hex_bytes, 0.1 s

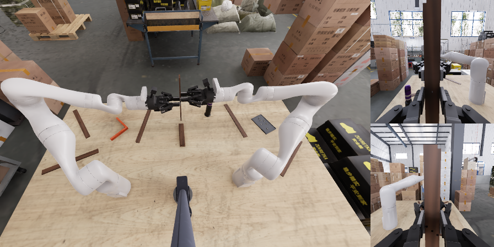R -3 483 489, -100 0 -8, -8 0 100, 27. L -49 515 486, 100 1 6, 6 0 -100, 28. Camera 814, 0 83 56, 100 0 0

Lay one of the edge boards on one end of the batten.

800800800800800800CA6800800800800800800CB0
